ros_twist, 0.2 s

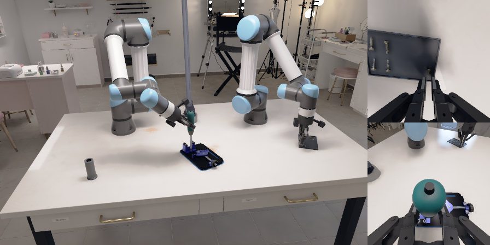R 401 -55 175, -31 67 -68, 91 42 0, 35. L 419 541 43, 0 0 -100, 95 -32 0, 10. Camera 1625 -211 785, -89 9 -44, 12 99 -3

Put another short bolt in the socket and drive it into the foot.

right_twist: {linear: {x: -0.001, y: 0.001, z: -0.012}, angular: {x: 0.00, y: 0.00, z: 0.00}}
right_gripper: {position: 0.025}
left_twist: {linear: {x: 0.000, y: 0.000, z: 0.000}, angular: {x: 0.00, y: 0.00, z: 0.00}}
left_gripper: {position: 0.010}
